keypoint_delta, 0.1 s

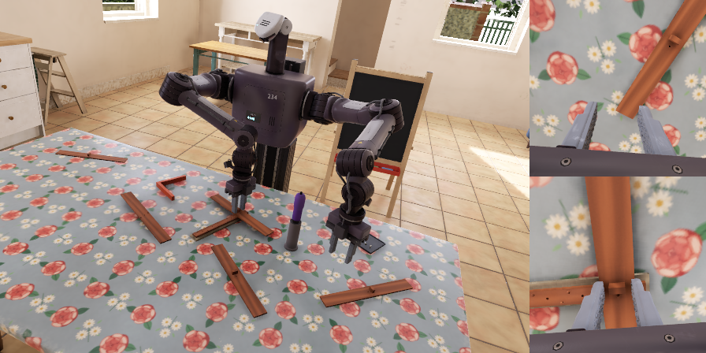R -10 745 1151, 0 100 0, 69 0 72, 30. L 294 650 818, 0 100 1, 70 0 -71, 45. Base. Camera 781, 5 46 88, 99 -12 0

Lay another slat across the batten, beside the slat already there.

R498481500 L477504500496501491505500511 B500500500
